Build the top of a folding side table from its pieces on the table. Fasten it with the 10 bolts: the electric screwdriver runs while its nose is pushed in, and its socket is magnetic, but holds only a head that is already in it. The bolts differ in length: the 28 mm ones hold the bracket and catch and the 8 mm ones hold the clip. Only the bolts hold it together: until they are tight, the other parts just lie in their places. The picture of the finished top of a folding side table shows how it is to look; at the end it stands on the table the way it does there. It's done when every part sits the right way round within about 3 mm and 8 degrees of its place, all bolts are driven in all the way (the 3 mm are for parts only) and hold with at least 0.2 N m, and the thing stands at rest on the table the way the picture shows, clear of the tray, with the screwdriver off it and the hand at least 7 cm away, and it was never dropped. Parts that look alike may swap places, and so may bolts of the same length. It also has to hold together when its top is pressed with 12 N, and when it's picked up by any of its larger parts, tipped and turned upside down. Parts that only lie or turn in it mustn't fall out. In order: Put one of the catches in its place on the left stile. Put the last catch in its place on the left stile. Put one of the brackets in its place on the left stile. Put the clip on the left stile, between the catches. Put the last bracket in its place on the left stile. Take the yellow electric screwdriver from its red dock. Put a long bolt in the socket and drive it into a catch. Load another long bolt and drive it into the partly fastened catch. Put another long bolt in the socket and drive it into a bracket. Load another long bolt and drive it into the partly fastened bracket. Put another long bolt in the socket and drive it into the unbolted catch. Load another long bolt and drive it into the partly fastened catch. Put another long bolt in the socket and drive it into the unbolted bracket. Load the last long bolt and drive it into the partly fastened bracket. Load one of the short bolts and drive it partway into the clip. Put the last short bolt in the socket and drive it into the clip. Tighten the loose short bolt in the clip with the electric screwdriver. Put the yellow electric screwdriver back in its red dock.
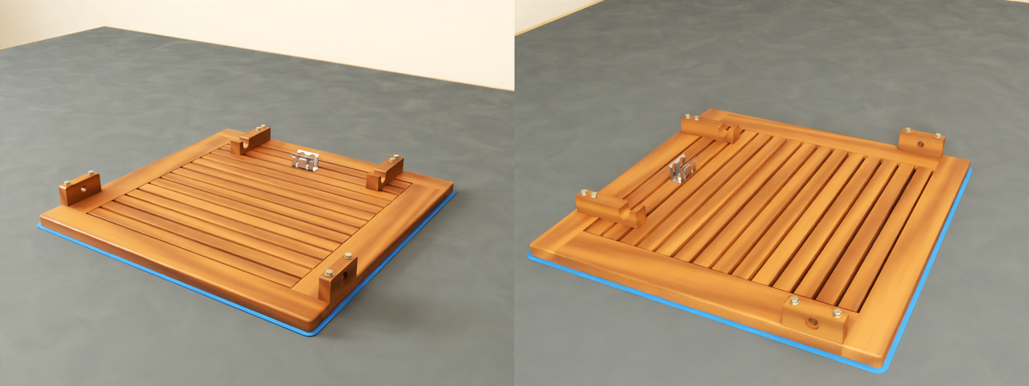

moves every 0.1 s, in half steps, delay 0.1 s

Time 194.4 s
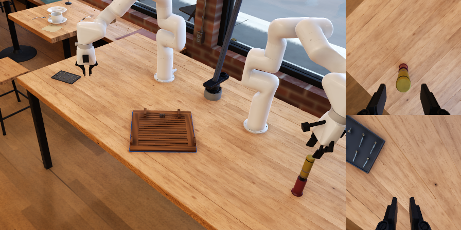C537 R388760685498600496599502514020e481645704 L646721498475597498494500600057e628641598

R413508575499550498500
R417508570499548498500
R425514561497546499500
R434524545498538501500
R453540531500526500500
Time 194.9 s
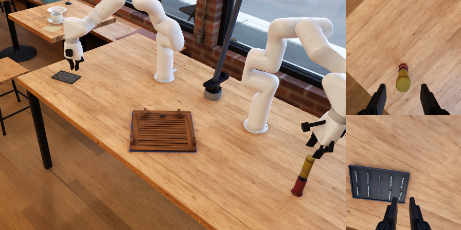C537 R367763702498600495596500471020e465654696 L646721498475597498494500600057e628641598

R473552514500514500500
R488548503
R496532500
R497514499
hold
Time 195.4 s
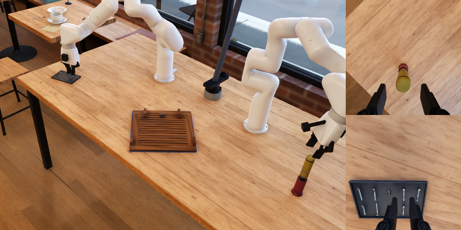C537 R362773705498600495593500462020e455662693 L646721498474597498494500600057e628641598

hold
hold
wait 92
R500500500500500500492
R499506498 L498506501
R500514496 L498514501
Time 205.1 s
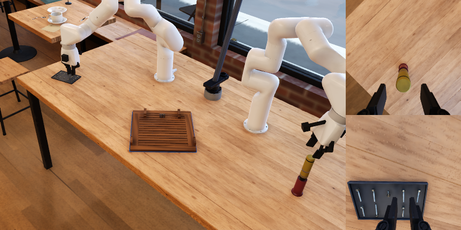C537 R362773705498600495593500462020e455662693 L646721498474597498494500600057e628641598

R501520497 L497532502
R499518498500502500500 L498548501
R500516500 L498556501
R500512496 L501550497
R499508498 L502544499
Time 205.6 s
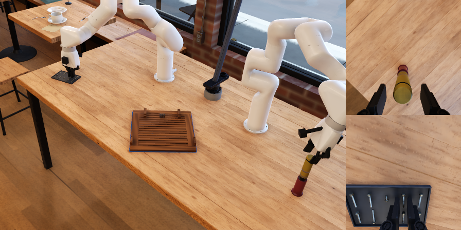C537 R362777705498600495592500461012e453664692 L646730498474597499494500600057e627642596

L501544502
L500536500
L498528501
L499514498
hold
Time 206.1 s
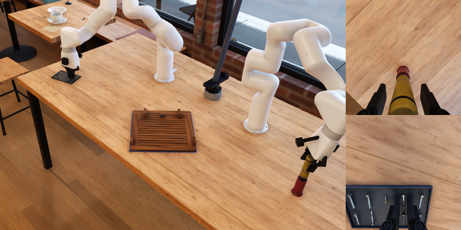C537 R361778704498600495592500461012e453664692 L646740498474597498494500600057e625642592

hold
R500502500500500500494 L500500500500500500460
R500502500500500500494 L500500500500500500460
R500502500500500500494 L500500500500500500460
R501502502500500500489 L500498500500500500460
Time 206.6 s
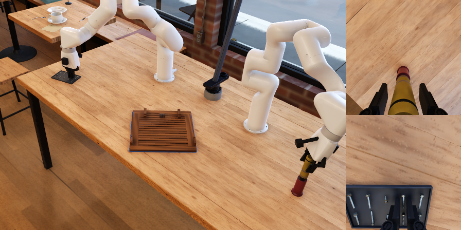C537 R361778704498600495592500461006e453664692 L646741498474597498494500600048e625643591

R501496502 L500498500500500500460
L500500500500500500465
R499502498 L500500500
hold
hold
